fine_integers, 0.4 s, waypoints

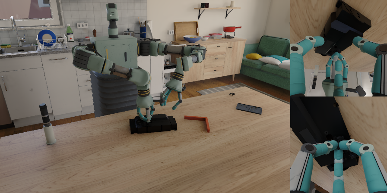R 520 18 67, 1 12 -99, 33 -94 -11, 3, tips 0 -10 144, 8 4 144, -8 5 144. L 492 151 113, 11 -44 -89, 72 65 -23, 65, tips 0 40 147, 35 -20 147, -35 -20 147. Base. Camera 1381 -378 625, -83 37 -41, 41 91 -1
51976,1829,6663,-29849,-5037,-376,316,0,-1045,14430,794,440,14354,-802,453,14383,49243,15107,11310,10804,25942,-5346,6475,0,4018,14687,3514,-2038,14702,-3477,-2044,14674,0,0,0

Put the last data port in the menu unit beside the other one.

51853,2044,6101,-30323,-5148,-742,0,100,-563,14203,368,72,14127,-386,204,14146,49263,15067,11305,10804,25944,-5346,6466,0,4000,14685,3519,-2049,14696,-3494,-2029,14675,-4,0,-1
